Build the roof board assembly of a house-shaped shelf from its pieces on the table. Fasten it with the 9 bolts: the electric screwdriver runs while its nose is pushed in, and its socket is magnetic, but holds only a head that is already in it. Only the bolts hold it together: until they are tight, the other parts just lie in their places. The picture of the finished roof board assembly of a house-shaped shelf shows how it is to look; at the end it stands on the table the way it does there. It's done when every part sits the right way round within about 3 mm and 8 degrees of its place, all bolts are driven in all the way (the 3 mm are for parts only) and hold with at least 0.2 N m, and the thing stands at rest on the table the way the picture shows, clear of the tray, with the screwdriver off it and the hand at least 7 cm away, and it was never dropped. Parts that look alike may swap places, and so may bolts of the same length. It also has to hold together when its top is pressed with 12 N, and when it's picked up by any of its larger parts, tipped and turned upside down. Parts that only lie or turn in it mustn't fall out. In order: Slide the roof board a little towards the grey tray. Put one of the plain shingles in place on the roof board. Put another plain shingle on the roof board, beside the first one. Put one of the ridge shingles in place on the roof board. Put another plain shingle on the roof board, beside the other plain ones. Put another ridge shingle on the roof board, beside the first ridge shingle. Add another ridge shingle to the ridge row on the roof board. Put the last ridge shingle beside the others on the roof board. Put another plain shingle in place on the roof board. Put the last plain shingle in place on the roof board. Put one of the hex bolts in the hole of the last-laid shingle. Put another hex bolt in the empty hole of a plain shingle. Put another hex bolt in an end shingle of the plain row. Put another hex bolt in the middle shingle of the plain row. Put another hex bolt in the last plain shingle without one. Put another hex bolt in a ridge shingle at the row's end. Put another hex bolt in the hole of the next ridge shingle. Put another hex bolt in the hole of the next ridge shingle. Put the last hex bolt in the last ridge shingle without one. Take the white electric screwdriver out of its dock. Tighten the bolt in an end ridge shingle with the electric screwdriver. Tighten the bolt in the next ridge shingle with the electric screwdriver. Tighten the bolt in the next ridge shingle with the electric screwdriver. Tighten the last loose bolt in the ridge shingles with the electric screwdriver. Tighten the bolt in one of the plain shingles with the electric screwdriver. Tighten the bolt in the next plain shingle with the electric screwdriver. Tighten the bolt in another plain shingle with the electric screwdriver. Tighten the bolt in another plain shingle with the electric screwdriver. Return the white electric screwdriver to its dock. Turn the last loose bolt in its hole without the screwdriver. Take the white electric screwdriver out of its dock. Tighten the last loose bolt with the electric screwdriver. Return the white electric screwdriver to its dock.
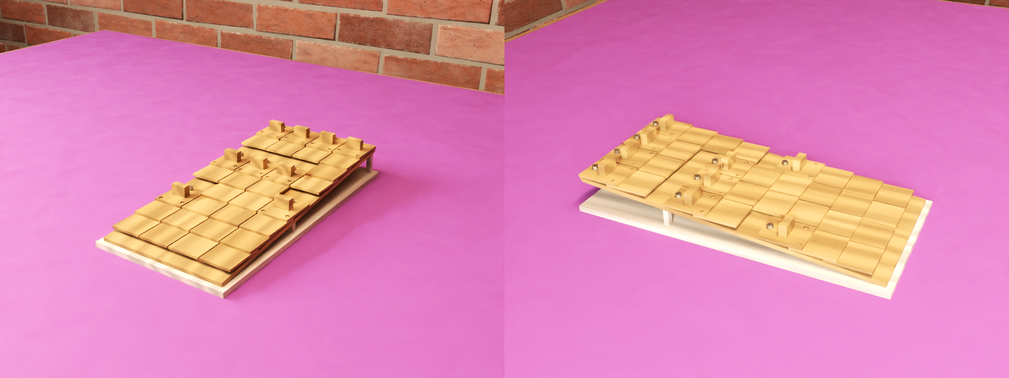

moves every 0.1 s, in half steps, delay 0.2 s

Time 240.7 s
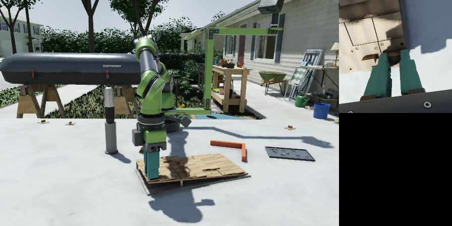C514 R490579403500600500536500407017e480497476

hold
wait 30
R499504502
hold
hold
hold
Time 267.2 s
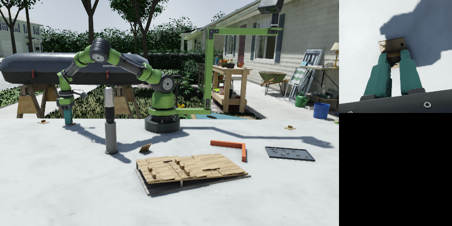C514 R375589553500600500515500401017e431501509

R502438460500498500500
R504444431
R511462411500498500500e545484454
R515480399500496500500
R518484396
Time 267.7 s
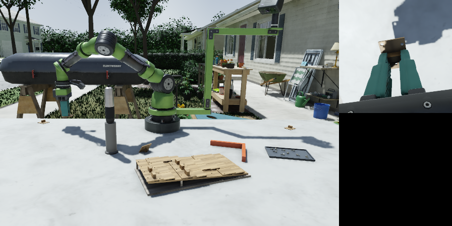C514 R376575542500600500515500401017e438494505

R519482397498496499500
R521486396498496499500e547500458
R521490396500496500500
R516492395500496500500
R516490395
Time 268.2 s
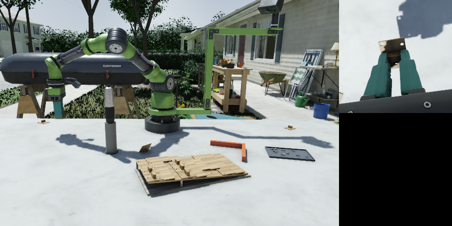C514 R381571514500600500519500402017e451492493

R524488398498496499500e538510469
R532488400
R538490402500496500500
R544492402500496500500
R550492404500496500500
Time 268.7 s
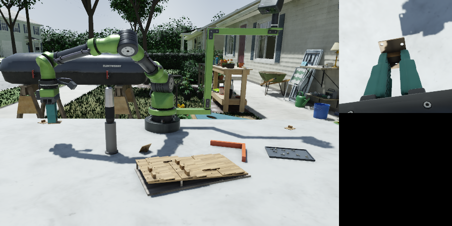C514 R388568486500600500522500402017e462494484

R555494408500496500500e549508478
R562498414498496499500
R570502420498496499500
R579500425500496500500
R585496430500496500500e569504489
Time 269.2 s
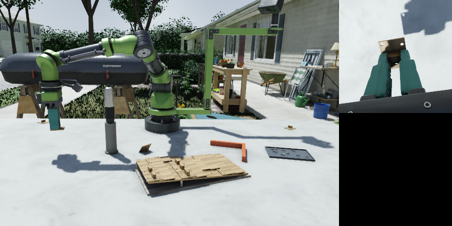C514 R403567461500600500526500403017e476495478

R585496437500496500500
R584498445501496498500
R586498451501496498500
R592498457498496499500e567500506
R598500459
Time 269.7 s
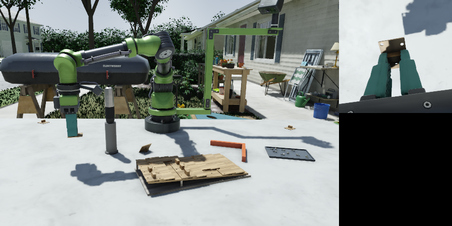C514 R425566444500600501529501404017e493496476

R601502458500496500500
R601504458
R601504456500496500500
R601502456e555514511
R602500457501496498500
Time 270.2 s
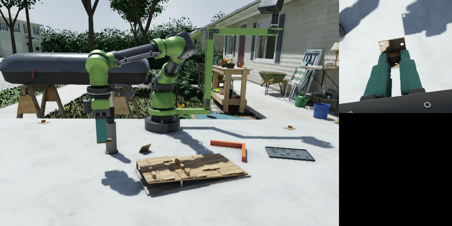C514 R452567432499600500532500405017e511496479

R603500460501496498500
R596506462498496499500e542518511
R578520471
R554534482500498500500
R525542492
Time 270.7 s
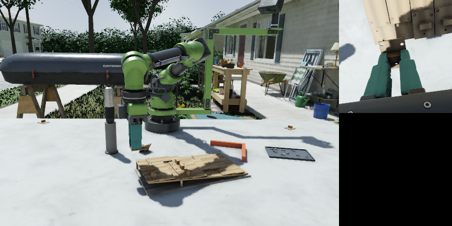C514 R479568421500600500535500406017e525500482

R504540498
R496524502
R496510502
R497504500
hold
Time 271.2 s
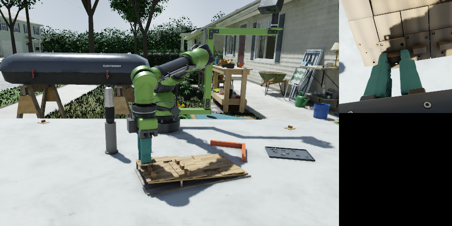C514 R483576420500600500536500407017e529505482

R500502500
hold
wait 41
R500504500500502500500
R500508500
R500510500
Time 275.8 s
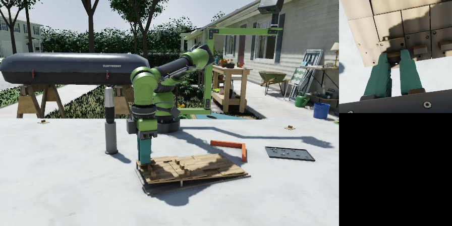C514 R483577420500600500536500407017e529505481

R500510500
R500508500
R500508500
R499508502
R499506502
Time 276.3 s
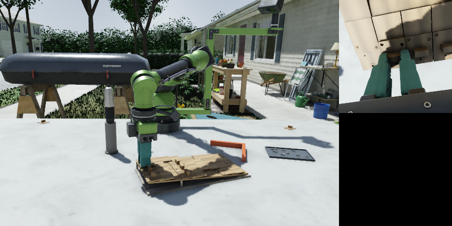C514 R483579420500600500535500406017e529507481

R500504500
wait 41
R500504500500500500509
R500502500
hold
hold
R499500502
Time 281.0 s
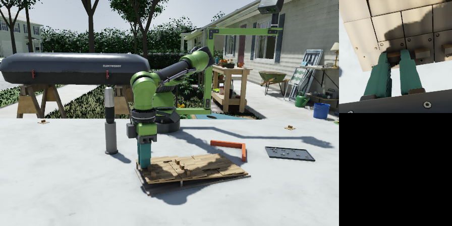C514 R483580420500600500535500406017e529507481

hold
hold
hold
hold
hold
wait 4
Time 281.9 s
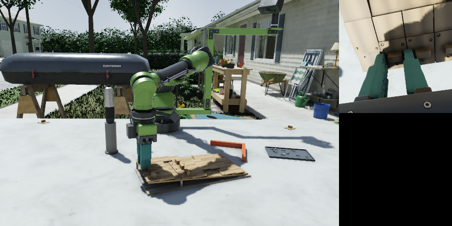C514 R483580420500600500535500406026e529507481

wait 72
R500490500e502500501
R497468500
R481450508501494498508
R451446519502482494500
R425456529503474490500
R408476536506468489500e426468486
R403492540509466489500
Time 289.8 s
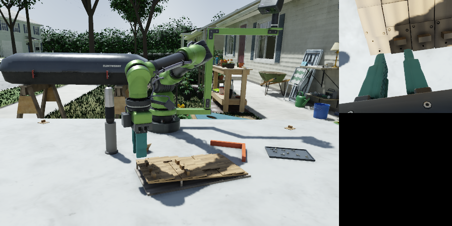C514 R478571422502600501541500409029e525501482

R403496543509464489500
R405494544509464489500
R404492548508464491500
R402492547509464492500e419502491
R399492542512464492500
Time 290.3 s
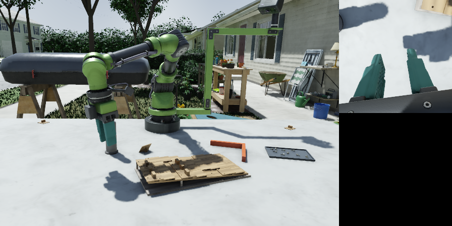C514 R455568432510599509565500424034e503494478

R397494540512464492500
R395496546511464493500
R396498552512464494500
R402498557512464494500
R408500562514462496500e442520507
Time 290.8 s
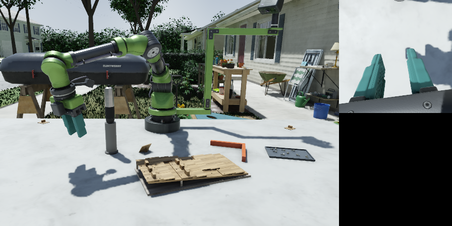C514 R425566445513596524588500453034e479496477

R412502567513462497500
R413502571514462499500
R414500574514462499500
R417500574513462500500
R421500578514464501500e478502511
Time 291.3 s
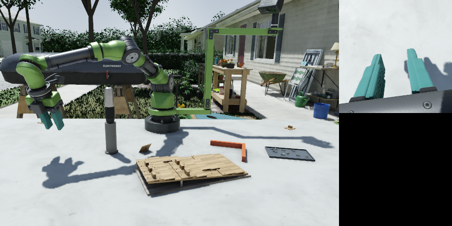C514 R400566462506592539599500486034e462501480

R429502581514464501500
R432506584513464503500
R433508585512464504500
R436508587512464504500
R440506593513466506500
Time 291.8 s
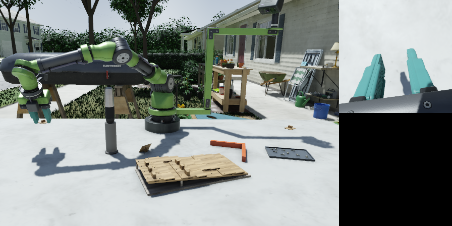C514 R379566484490586550598499521034e455500484

R446506595512466507500e497482513
R450506596511466506500
R453508599509468508500
R452510597511468509500
R453512593511468509500
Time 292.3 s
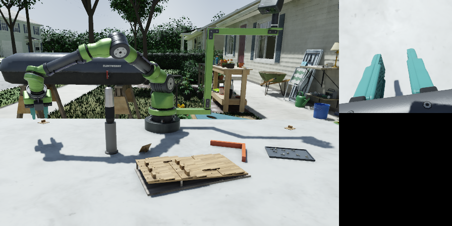C514 R363568509470579553586499551034e453496488

R452510590508466509500
R453506593507466511500
R452504597507468511500
R450506599507468511500
R454510591507470511500
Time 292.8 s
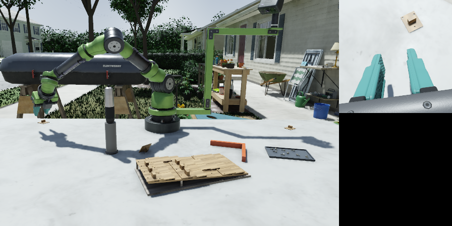C514 R350571535448572546566500575034e447491498

R465522575505474509500
R475534552502482507500
R486536527502490504500
R494528508
R497512500
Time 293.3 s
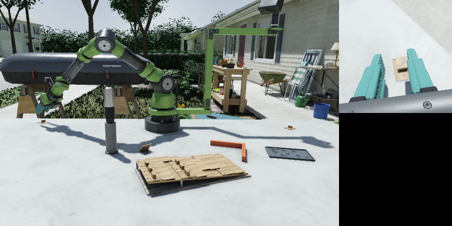C514 R339576557432565535546500589034e435492512

hold
hold
hold
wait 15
R499508502
R497516503
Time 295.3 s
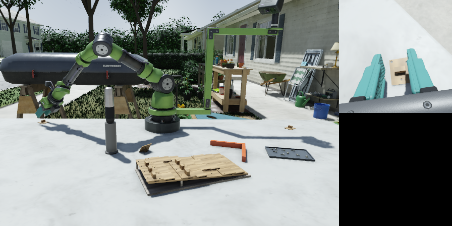C514 R339579558431564534545500590034e433495511

R499522504
R500524503
R499520502
R498518499
R500512500
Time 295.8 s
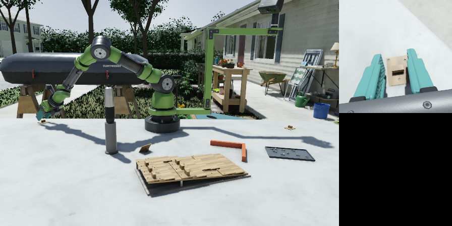C514 R338584558431564534544499590034e431498511

hold
hold
R500500500500500500481
hold
hold
hold
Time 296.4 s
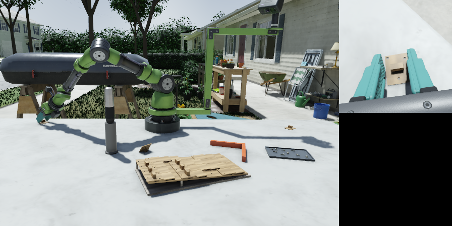C514 R338586558431564534545500590034e431500510

hold
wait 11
R503486497
R507466495
R528462479
R557472459
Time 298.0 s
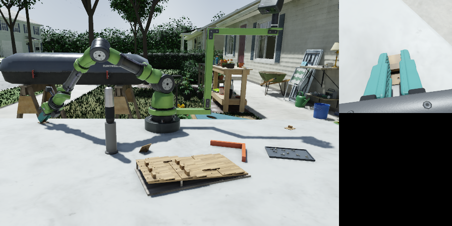C514 R338585558431564534545500590017e431499510

R575482445
R581484445
R584490442
R586496439
R590500437
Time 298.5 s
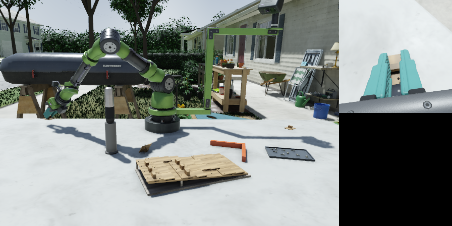C514 R353578547431564534544500590017e445491498

R591500440
R589500441
R586500441
R586504441
R586508439
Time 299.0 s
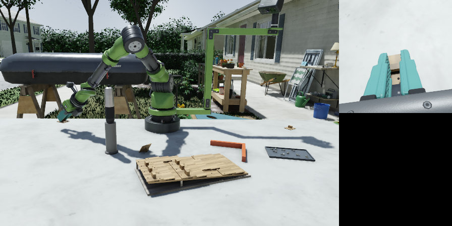C514 R378577531431564534544500590017e470490483

R587514437
R587518437
R578518445
R565516452e584526501
R550516464
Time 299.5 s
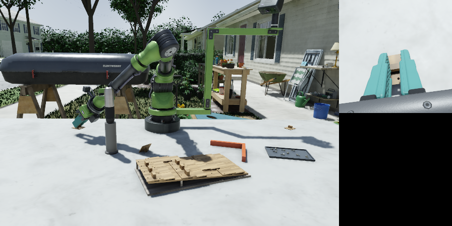C514 R401579514431564534544500590017e499495477

R536516475
R521518484
R510520490
R504516495
hold
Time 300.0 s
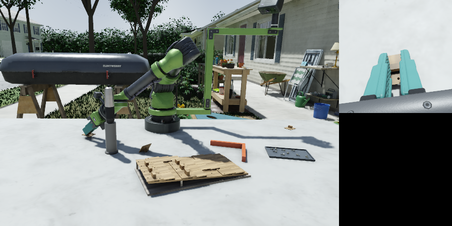C514 R413584505431564535545500590017e515501477

R500502500
hold
hold
R500500500500500500515
hold
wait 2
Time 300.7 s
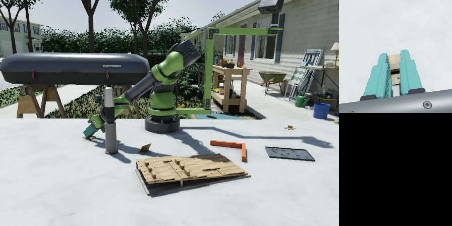C514 R414586505431564534545500590017e515502476

hold
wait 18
R500494500498500499500
R499476502498500496500
R499466502494500488500
R503474500486500473500
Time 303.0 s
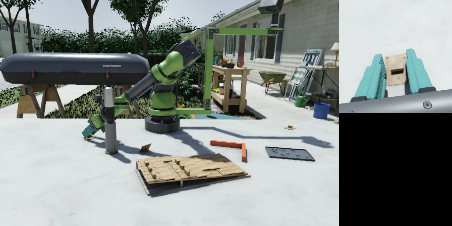C514 R414585505431564534545500590032e515501477

R507488498480500458500
R507494495476500450500e388386597
R507494495475500449500
R505494497474500450500
R505492497475500451500
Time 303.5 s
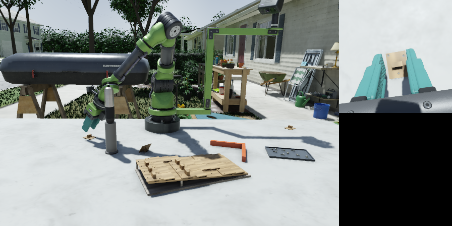C514 R415580505454585524544499590032e496475494

R505494497479500457500
R505500497481500464500
R504506498486500476500
R501508498491500485500
R501506498
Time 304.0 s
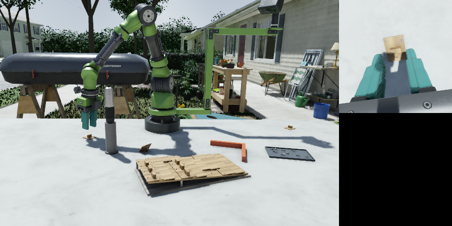C514 R417579504493600504544500590032e474466513

hold
hold
hold
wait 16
R500506500
R503520500
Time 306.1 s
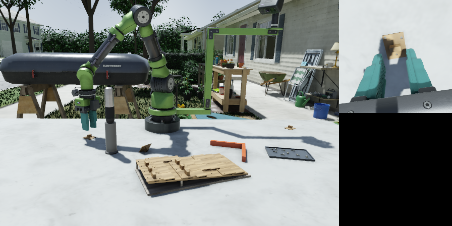C514 R417580503500600500544500590032e471467513

R503530500
R503530500
R503526500e481508498
R500522500
R497514500
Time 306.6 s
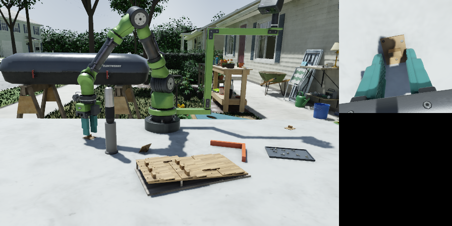C514 R417586503500600500544500590032e468469511

hold
hold
R500500500500500500482
hold
hold
hold
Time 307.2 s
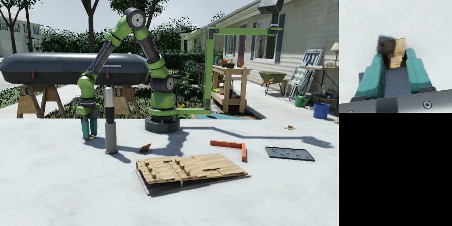C514 R417588503500600500544500590032e465470510

R501500498
hold
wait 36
R498486499
R497462497
R499444479500508500500
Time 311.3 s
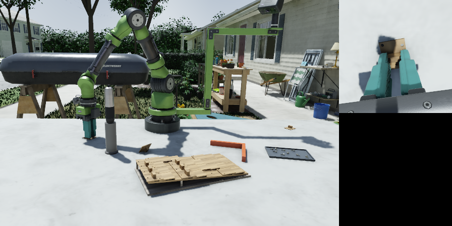C514 R417588503500600500544500590017e465470510

R503438448500520500500
R505448424500530500500
R508468408501538498500
R508484398501542498500
R506486394500544500500
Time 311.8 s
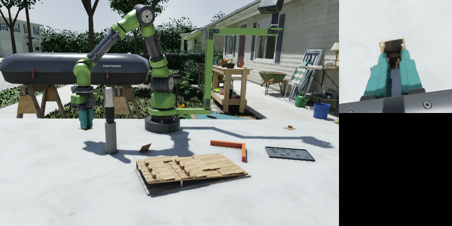C514 R418574491500600500559500581017e473467512

R506484394499544502500
R508484395499542502500
R511484395498544499500
R514484398498546499500
R521486398500550500500e520542447
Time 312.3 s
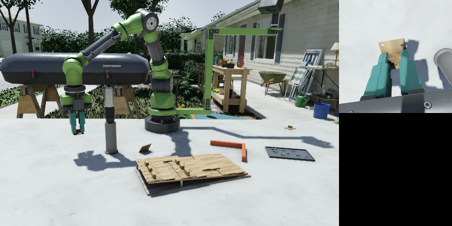C514 R420570462499600501586500551017e477473499

R529490395500554500500
R540490401497558500500
R547486417497562500500
R560486433500564500500
R571490447500564500500
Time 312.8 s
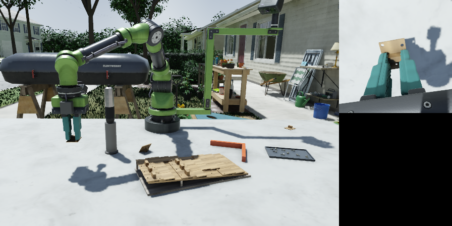C514 R428567435500600500600500503017e482484485

R583496465499564502500e564510491
R592500482500564500500
R601502497498562499500
R606502506498562499500e589494521
R608502510500564500500
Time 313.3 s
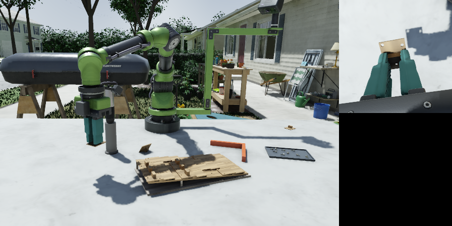C514 R450565425500600500584500446017e497489481

R605502513500564500500
R590512514500556500500
R571526511501544498500
R543538507501528498500
R517544504
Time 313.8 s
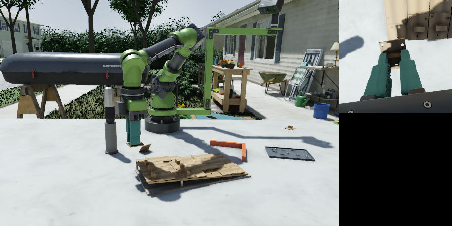C514 R476567428499600499543500410017e520488488

R502536501
R497520500500500500500
R499510502
R500508500
hold
